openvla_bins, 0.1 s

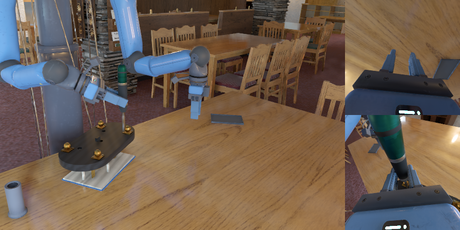R -163 -48 1026, 86 37 34, 19 38 -90, 30. L 90 -5 1215, -4 93 37, 25 -35 90, 37. Base. Camera 573, 3 -92 -38

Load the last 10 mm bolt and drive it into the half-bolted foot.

128 129 129 128 128 128 1 128 128 128 128 128 128 102 128 128 128
